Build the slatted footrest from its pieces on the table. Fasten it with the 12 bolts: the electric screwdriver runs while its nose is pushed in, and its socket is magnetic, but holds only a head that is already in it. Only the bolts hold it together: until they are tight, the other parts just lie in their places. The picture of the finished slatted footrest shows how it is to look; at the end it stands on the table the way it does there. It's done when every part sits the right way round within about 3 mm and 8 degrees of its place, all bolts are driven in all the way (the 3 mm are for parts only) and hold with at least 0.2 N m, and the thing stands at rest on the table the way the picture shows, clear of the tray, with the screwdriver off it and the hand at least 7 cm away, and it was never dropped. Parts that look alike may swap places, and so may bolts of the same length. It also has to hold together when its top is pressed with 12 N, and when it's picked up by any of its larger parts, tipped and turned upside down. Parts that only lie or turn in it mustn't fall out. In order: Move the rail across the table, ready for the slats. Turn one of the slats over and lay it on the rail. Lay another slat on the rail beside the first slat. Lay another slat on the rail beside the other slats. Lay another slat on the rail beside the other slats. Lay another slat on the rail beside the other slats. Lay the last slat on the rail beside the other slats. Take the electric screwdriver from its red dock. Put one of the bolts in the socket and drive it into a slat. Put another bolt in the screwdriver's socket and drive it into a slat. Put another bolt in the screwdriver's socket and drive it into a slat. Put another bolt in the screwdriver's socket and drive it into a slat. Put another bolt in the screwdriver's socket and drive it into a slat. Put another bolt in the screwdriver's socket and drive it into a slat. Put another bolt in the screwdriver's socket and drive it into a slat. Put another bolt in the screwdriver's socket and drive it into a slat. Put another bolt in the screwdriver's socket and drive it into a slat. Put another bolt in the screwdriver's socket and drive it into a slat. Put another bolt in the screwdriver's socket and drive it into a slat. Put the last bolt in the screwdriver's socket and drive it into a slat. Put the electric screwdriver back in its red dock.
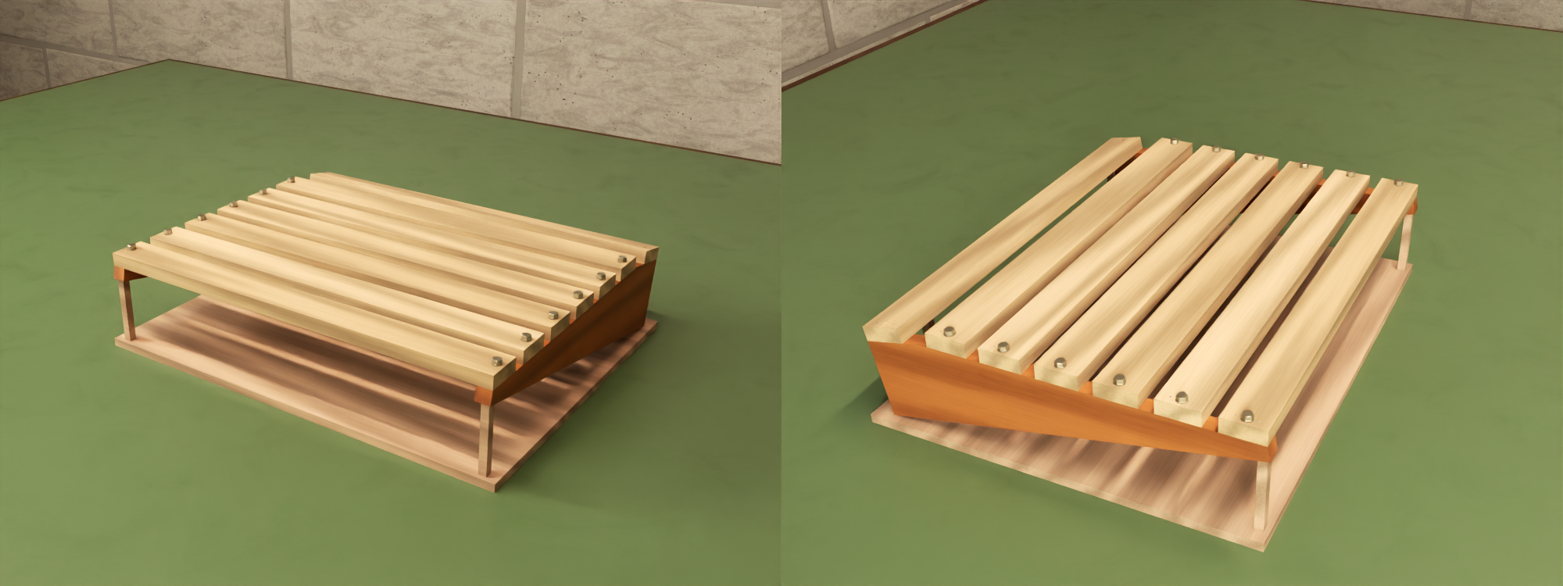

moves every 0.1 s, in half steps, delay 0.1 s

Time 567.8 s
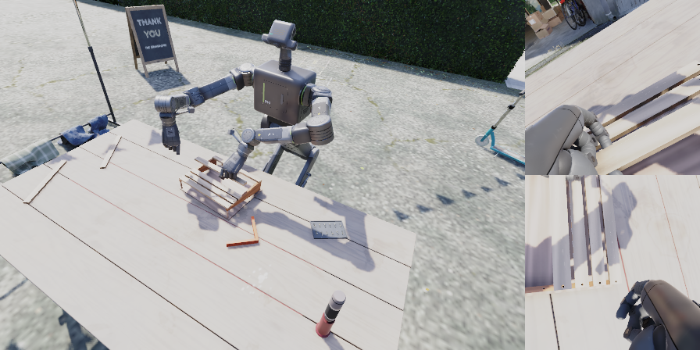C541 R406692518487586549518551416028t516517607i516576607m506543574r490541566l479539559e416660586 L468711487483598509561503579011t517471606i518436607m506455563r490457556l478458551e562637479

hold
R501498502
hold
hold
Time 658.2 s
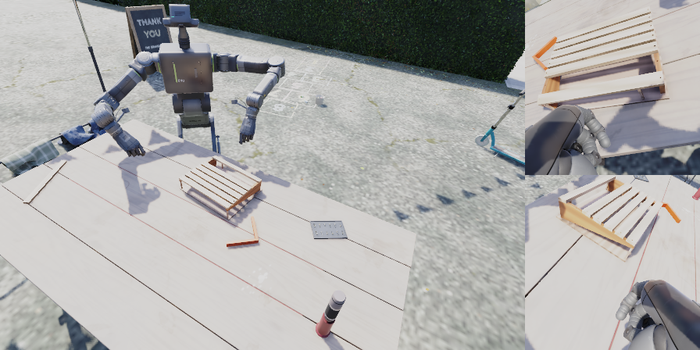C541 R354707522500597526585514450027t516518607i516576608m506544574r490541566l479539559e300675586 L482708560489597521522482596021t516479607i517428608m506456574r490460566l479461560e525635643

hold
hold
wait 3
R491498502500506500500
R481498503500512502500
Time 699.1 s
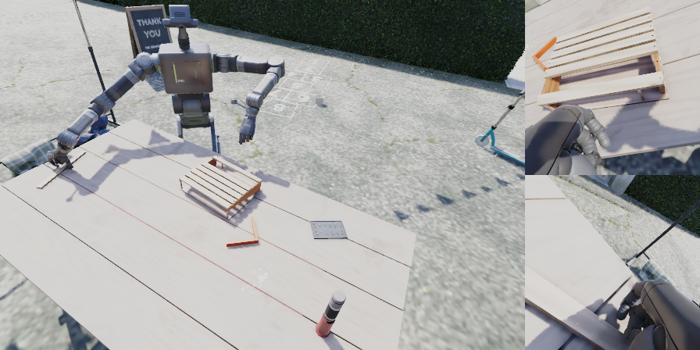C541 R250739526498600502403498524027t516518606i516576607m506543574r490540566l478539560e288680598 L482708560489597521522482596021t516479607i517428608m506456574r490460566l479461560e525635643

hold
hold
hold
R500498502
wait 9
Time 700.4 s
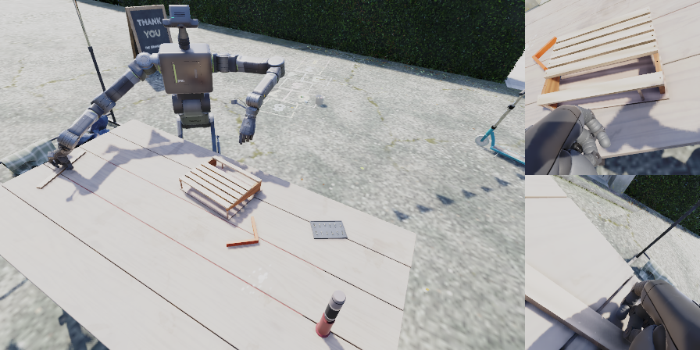C541 R250740526498600501403498524027t516518606i516576607m506543574r490540566l478539560e289680597 L482708560489597521522482596021t516479607i517428608m506456574r490460566l479461560e525635643

hold
R501498502
R501500502
hold
R500500502i500501500
Rt501502500i500498500
Rt501501500i500499500
Rt501503500i501497500m500500499r500500499l501500499
Rt501506499i501494499m500500497r500500497l501500497
Rt500507499i501493499
R501500502t500506499m500500497r500500497
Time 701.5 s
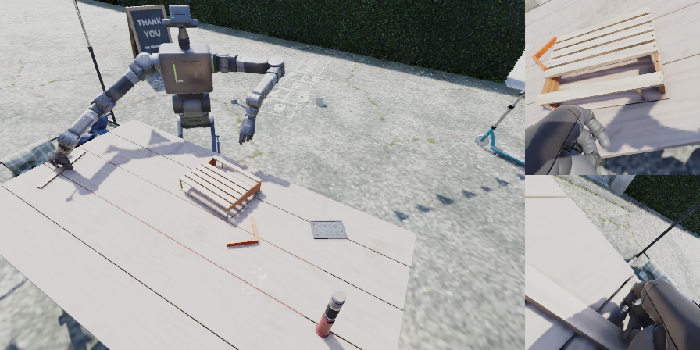C541 R250740526498600501403498524021t517522606i517571607m506543572r490540564l479539558e289680597 L482708560489597521522482596021t516479607i517428608m506456574r490460566l479461560e525635643

Rt500504499i500496499m500500497r500500497l500500498
R500498502t500504500m500500497l500500498
Rt501504500i501496500m500500497r500500497l501501498
R500500502t501504500m500500497r500500497l501501498
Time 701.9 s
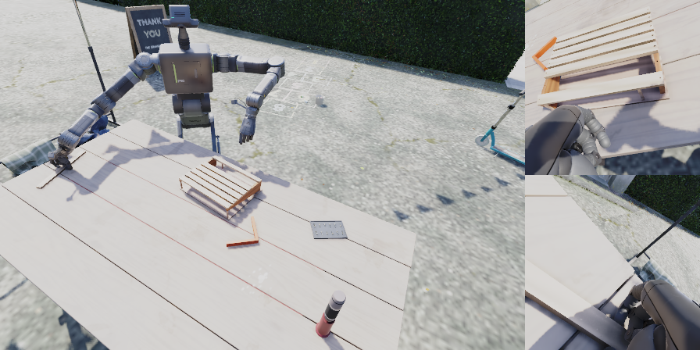C541 R250741526498600502403498524013t517527605i518567606m506543569r490540561l479539555e289680597 L482708560489597521522482596021t516479607i517428608m506456574r490460566l479461560e525635643

Rt501505499i501496499m500500497l500501498
Rt501505499i501495499m500500497r500501497l500500498
Rl500500498
Rt500505499i500494499m500501498l500501498
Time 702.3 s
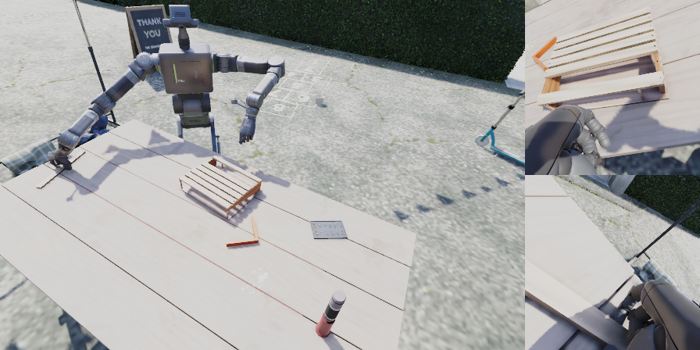C541 R250741526498600501403498524012t517528605i518566606m506543565r490540558l479540553e289680597 L482708560489597521522482596021t516479607i517428608m506456574r490460566l479461560e525635643

Rt500506499r500501499
hold
Rt501506498m500501499r499502499
Ri501494498l500501500
Re525524498
hold
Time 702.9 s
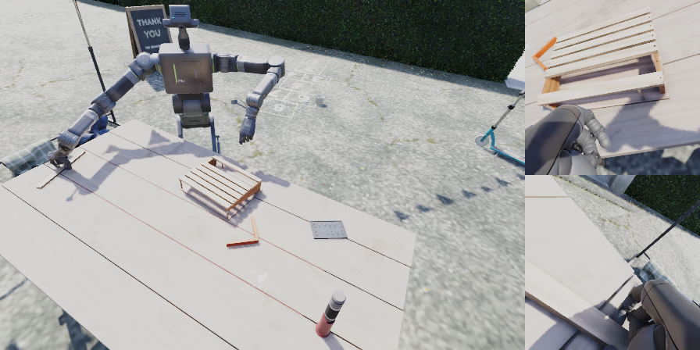C541 R250740526498600501403497524012t517528606i517566607m506545563r490543556l478542551e290682597 L482708560489597521522482596021t516479607i517428608m506456574r490460566l479461560e525635643

hold
R501498502
R501494502
R506482501
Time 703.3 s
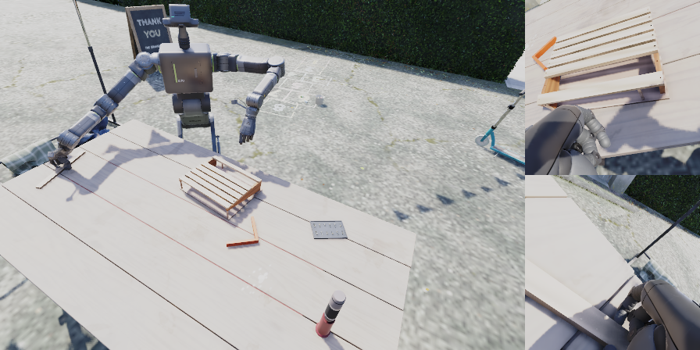C541 R250740526498600501403498524012t517528606i518566607m506545563r490543556l478542551e292683597 L482708560489597521522482596021t516479607i517428608m506456574r490460566l479461560e525635643

R512464503
R524442504
R534424504
R542410504
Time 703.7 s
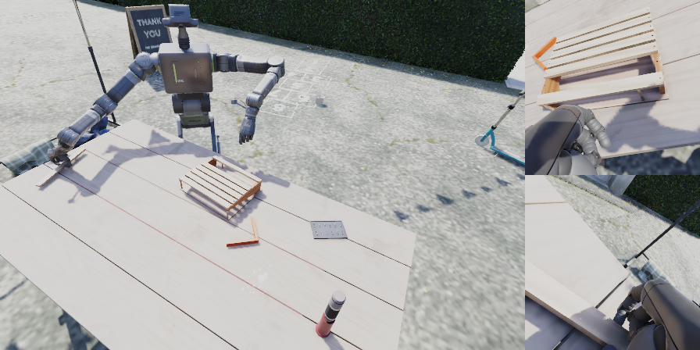C541 R252735526498600501403497524012t517528606i518566607m506545563r490543556l478542551e290683599 L482708560489597521522482596021t516479607i517428608m506456574r490460566l479461560e525635643

R549404504
R555408503500496498500
R562412501500490498500
R570428501500482500500e491484496
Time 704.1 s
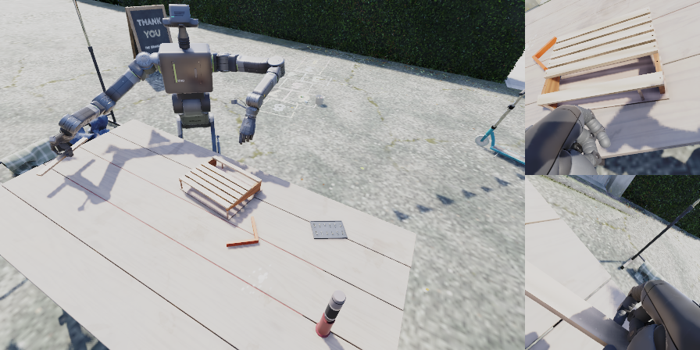C541 R263715526498600501402498522012t517528606i518566607m506545563r490543556l478542551e288681599 L482708560489597521522482596021t516479607i517428608m506456574r490460566l479461560e525635643

R576442501500472500500e470464503
R579460505502462500500e464464512
R580474510502454499500
R584484509500448498500
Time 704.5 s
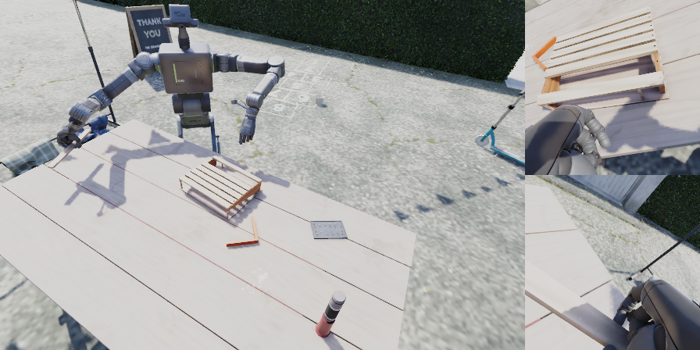C541 R278705527497600501400497501012t517528606i518566607m506545563r490543556l478542551e283676601 L482708560489597521522482596021t516479607i517428608m506456574r490460566l479461560e525635643

R585486507500448498500
R585486505500448498500
R585486507500448498500
R585484507500448498500e495496503
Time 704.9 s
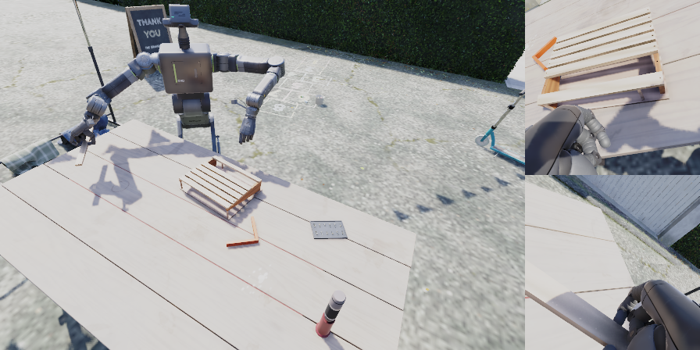C541 R293703527497600500405497470012t517528606i518566607m506545563r490543556l478542551e282677602 L482708560489597521522482596021t516479607i517428608m506456574r490460566l479461560e525635643

R583482506500448500500
R584482502500448500500
R584484502500448498500
R588484502500446498500
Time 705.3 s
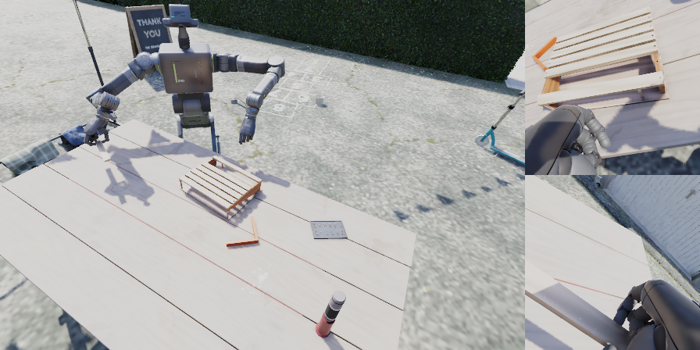C541 R312700528497600500424498435012t517528606i518566607m506545563r490543556l478542551e283676601 L482708560489597521522482596021t516479607i517428608m506456574r490460566l479461560e525635643

R588484502500448498500t500505498
R588484503500448500500
R585482505500448500500
R585482507500448498500
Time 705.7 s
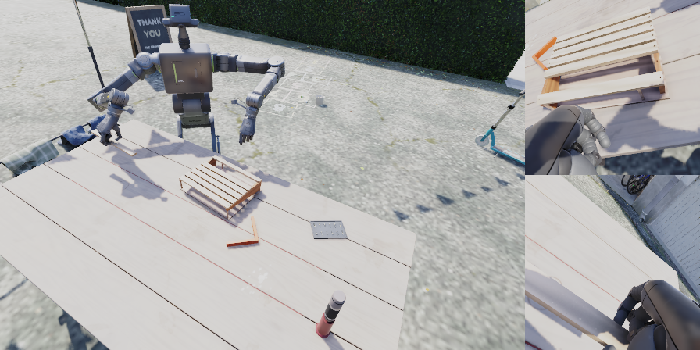C541 R330697527497600499453498412012t517528606i518566607m506545563r490543556l478542551e287677598 L482708560489597521522482596021t516479607i517428608m506456574r490460566l479461560e525635643

R583484506499450498500
R585484507499448498500
R583484506500448500500e520496478
R577482507500452500500
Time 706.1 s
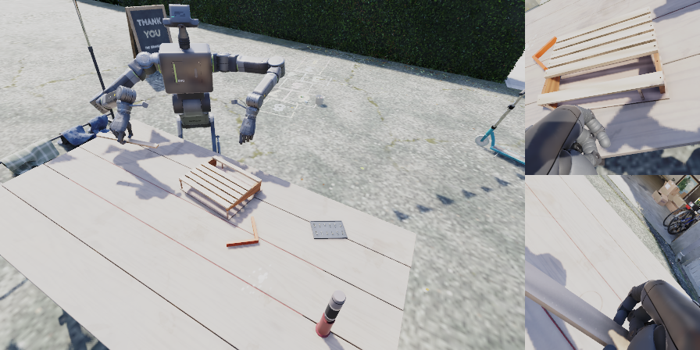C541 R347694528498600499487498401012t517528606i518566607m506545563r490543556l478542551e291678594 L482708560489597521522482596021t516479607i517428608m506456574r490460566l479461560e525635643

R568484507500458498500i501493497
R552486505500468498500
R534490502500478498500
R518492500498488500500
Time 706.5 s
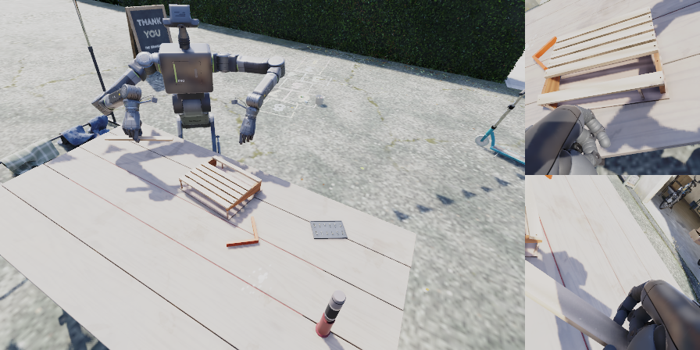C541 R360692529498600499514499401012t517528606i517566607m506545563r490543556l478542551e296677590 L482708560489597521522482596021t516479607i517428608m506456574r490460566l479461560e525635643

hold
R500498502
R498498501500500498500
hold
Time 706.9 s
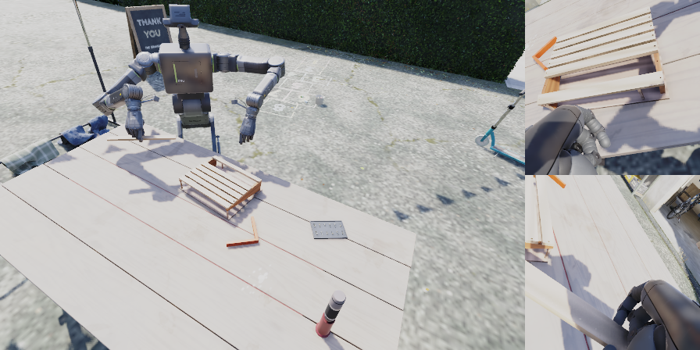C541 R361691529499600498517498402012t517528606i517566607m506545563r490543556l478542551e296677590 L482708560489597521522482596021t516479607i517428608m506456574r490460566l479461560e525635643

hold
hold
B494505500
B484513500
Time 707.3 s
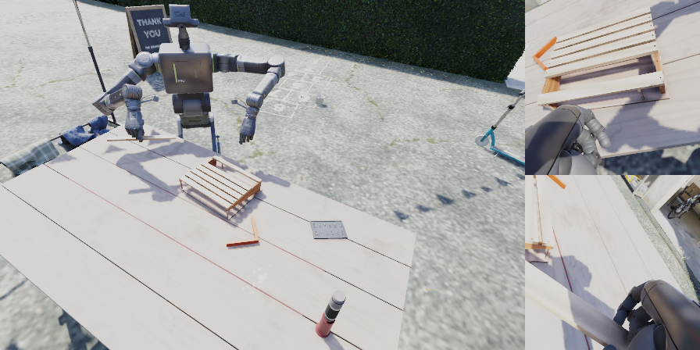C541 R361691528499600498517498402012t517528606i517566607m506545563r490543556l478542551e296677590 L482708560489597521522482596021t516479607i517428608m506456574r490460566l479461560e525635643

B476520500
B475521501
B481516501
B492508499
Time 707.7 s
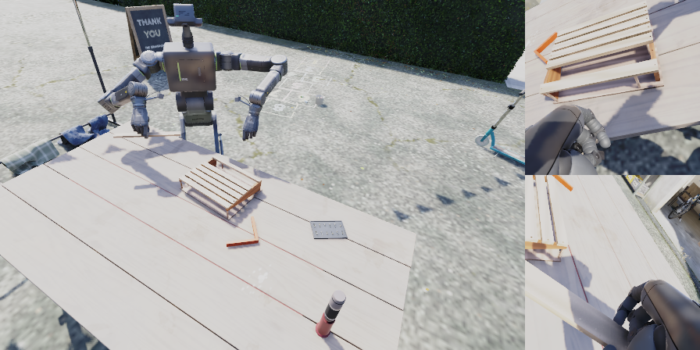C541 R368691540499600498518498402012t517528606i517566607m506545563r490543556l478542551e302677601 L488707572488597520521483596021t516479607i517428608m506456574r490460566l479461560e532635656

B501506496
Rt499505498 B505510492
B506517487
B507524482
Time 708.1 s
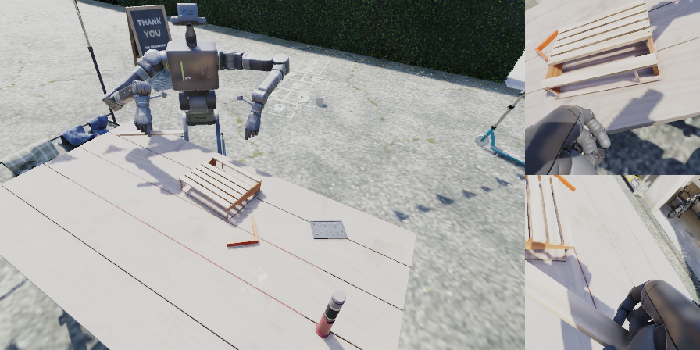C541 R368692540500600499516499401012t517528606i517566607m506545563r490543556l478542551e305677603 L489708569489597521523482596021t516479607i517428608m506456574r490460566l479461560e535635652

B508532477
R505496505500500502500 B510538473
R502500500 B512542469
B514547465
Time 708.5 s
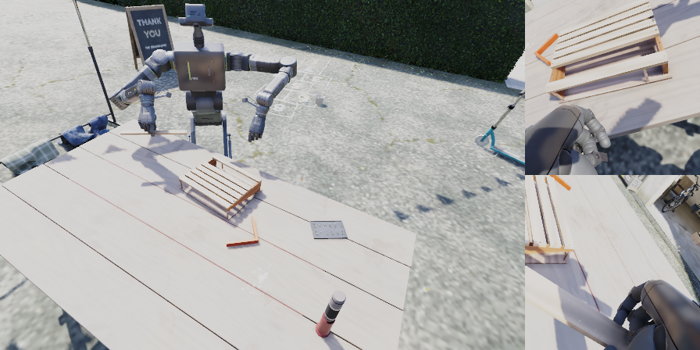C541 R374691542499600498509498400012t516528606i517566607m506545563r490543556l478542551e315677609 L497708564490597521530482594021t516479607i517428608m506456574r490460566l479461560e548635640

B515552461
B516556459
B518560456
B519563453
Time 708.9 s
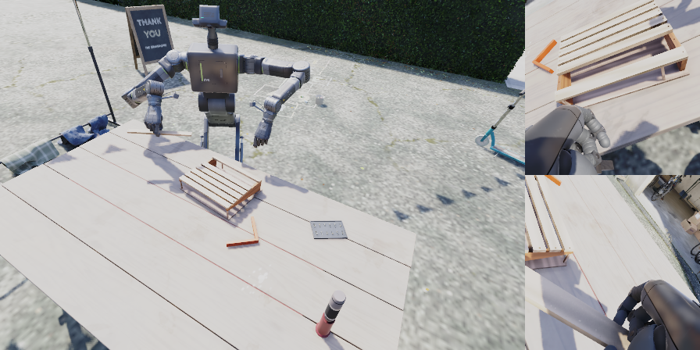C541 R379692543499600499499499400012t516528606i517566607m506545563r490543556l478542551e327677615 L504708552493597523539482590021t516479607i517428608m506456574r490460566l479461560e562635626

B520566451
Rt501505499 B521568449
B522570449
B521569449
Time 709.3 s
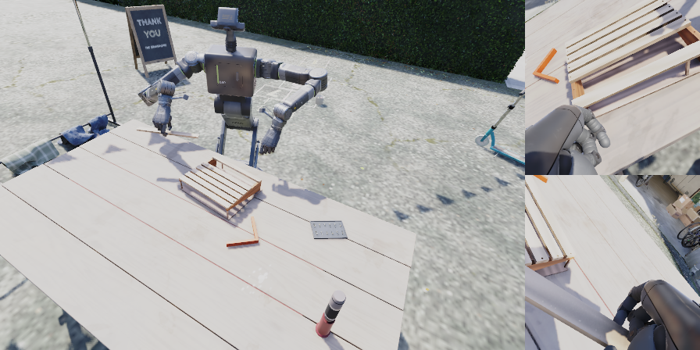C541 R389691544498600499485499401012t516528606i517566607m506545563r490543556l478542551e347677623 L514708535496597523551482584021t516479607i517428608m506456574r490460566l479461560e581635599

Rt500506498 B521570448
B521569449
B521568450
B521566451
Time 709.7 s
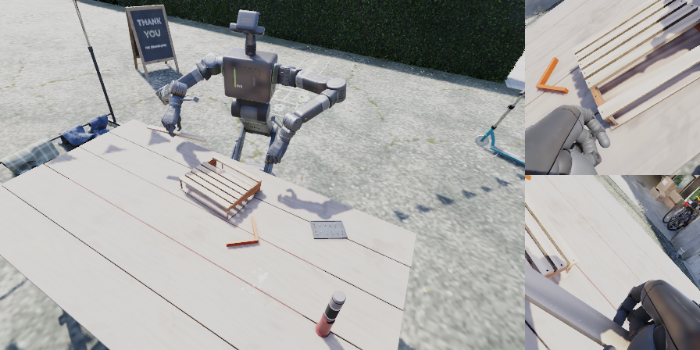C541 R401691543498600499468499405012t516528607i518565607m506545563r490543556l478542551e375677628 L522708513500597524565482574021t516479607i517428608m506456574r490460566l479461560e601635561

B520564452
B519563454
B517559457
B516555459
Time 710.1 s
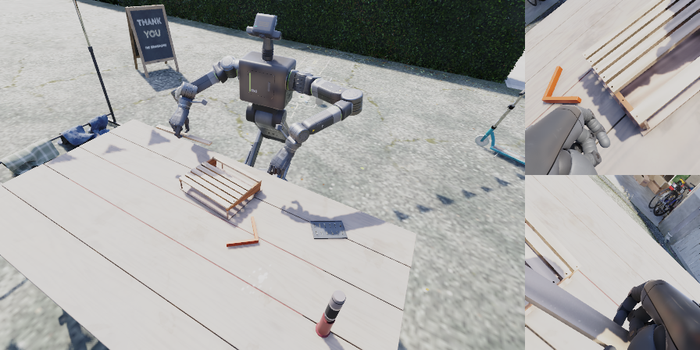C541 R409691540498600500457499410012t516528607i518565607m506545563r490543556l478542551e391677628 L525708496503597524573482565021t516479607i517428608m506456574r490460566l479461560e609635538

B515549463
B513545467
B511540470
B509534475
